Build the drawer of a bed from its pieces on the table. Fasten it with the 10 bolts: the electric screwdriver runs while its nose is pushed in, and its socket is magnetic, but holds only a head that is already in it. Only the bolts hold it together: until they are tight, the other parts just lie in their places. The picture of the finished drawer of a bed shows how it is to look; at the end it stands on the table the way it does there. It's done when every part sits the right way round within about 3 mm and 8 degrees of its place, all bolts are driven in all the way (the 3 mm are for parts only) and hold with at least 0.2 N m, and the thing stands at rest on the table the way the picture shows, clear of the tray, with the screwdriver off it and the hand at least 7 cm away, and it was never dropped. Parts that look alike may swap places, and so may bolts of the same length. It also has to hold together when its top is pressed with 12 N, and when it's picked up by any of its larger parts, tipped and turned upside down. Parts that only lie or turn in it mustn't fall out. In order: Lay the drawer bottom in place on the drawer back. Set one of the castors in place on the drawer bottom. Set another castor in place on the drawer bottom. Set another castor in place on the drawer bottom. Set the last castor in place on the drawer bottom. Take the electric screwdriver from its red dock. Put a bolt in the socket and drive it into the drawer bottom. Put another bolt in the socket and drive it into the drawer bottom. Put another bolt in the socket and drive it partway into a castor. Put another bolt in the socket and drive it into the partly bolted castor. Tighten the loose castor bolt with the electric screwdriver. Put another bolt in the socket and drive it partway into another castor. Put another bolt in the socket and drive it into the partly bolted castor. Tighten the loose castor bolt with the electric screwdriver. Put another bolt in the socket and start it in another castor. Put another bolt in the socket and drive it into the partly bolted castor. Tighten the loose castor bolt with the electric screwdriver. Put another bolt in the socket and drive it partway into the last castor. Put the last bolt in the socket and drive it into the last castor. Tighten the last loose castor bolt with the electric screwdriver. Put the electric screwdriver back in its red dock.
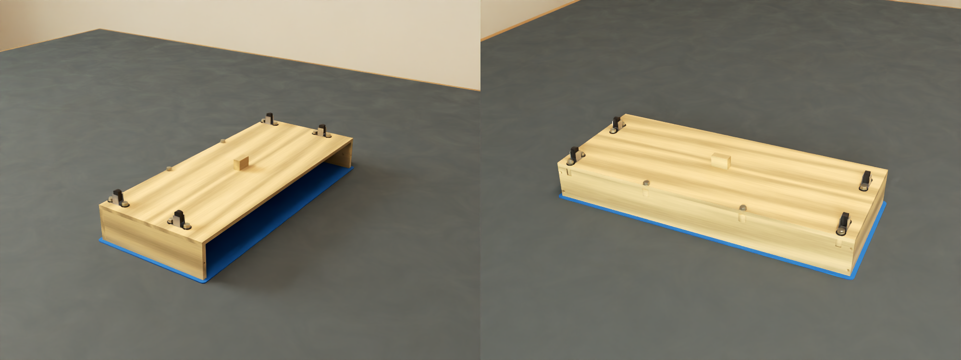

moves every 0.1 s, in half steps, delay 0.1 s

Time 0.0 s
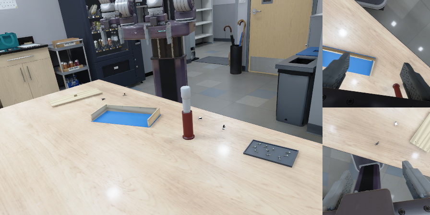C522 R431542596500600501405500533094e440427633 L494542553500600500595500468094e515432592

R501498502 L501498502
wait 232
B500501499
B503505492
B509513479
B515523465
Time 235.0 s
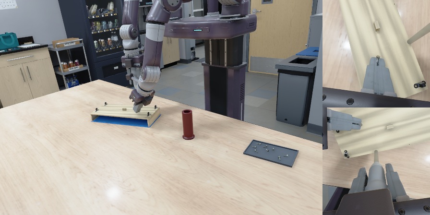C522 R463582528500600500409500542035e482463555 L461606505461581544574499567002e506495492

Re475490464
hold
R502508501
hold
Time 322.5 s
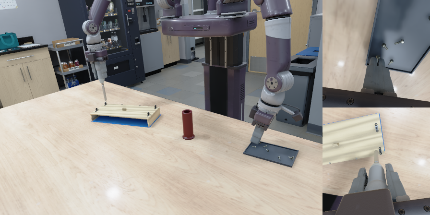C522 R419574540500600499408501539035e459465566 L571617437479597515441500419002e581496450

L493446510
L489438515502498501500
L481442522504490500500
L471454528507482499500
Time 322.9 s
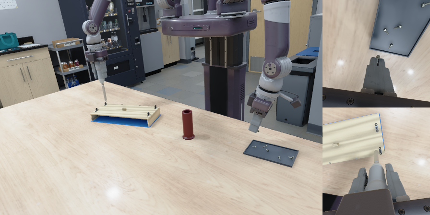C522 R419574540500600499408500539035e459465566 L569606439479597515443500418002e580485450

L459468536512470497500
R499496502 L448480544520454496500
L446490550522446495500
L446496550522444495500
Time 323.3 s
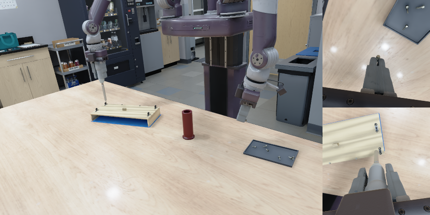C522 R419574540500600499408500539035e459465566 L559600447478596519468511406002e574477452

L447498552523442493500
L449500558525440490500
L449500558526442488500
L448498555523444489500
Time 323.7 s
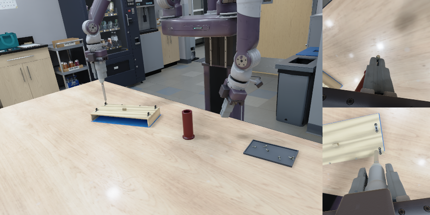C522 R419574540500600499408500539035e459465566 L547600459475593525512529405002e565477453

L443496555524444487500
L437496559525442485500
L431496558526442483500
L427494552526444483500
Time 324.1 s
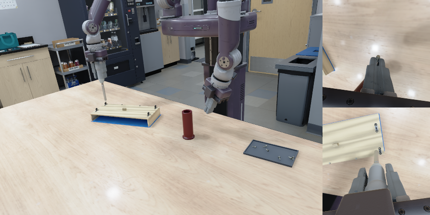C522 R419574540500600499408500539035e459465566 L534599471474591531554540426002e553477456

L424496548524444482500
L417498545524442482500
L414500541524444482500
L417504541524444482500
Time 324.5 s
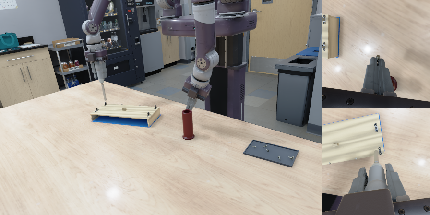C522 R419574540500600499408501539035e459465566 L517599481473589536584540464002e537478462

L414502541524444482500
L409496543526442483500
L411494544526442483500
R499496502 L413496543525444485500
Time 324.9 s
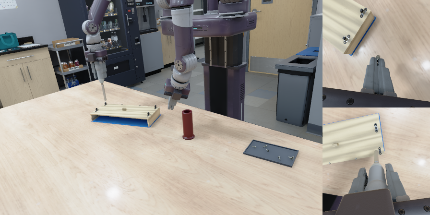C522 R419574540500600499408501539035e459464566 L497599490470587540595528510002e522480471

R496498505 L416500542525444485500
R492502507 L414500541527444484500
R492504507 L419498541526450488500
R492506507 L429498542520462490500
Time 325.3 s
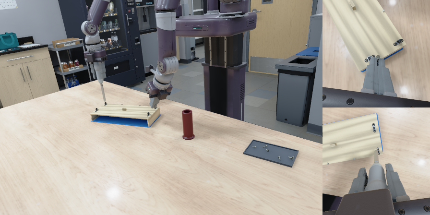C522 R417574541500600499408501539035e458465566 L479600499465583543585509552002e512483481

R495504506 L441502541514474493500
R498502504 L449510538510484498500
R502500501 L461518530504492500500
L476522522
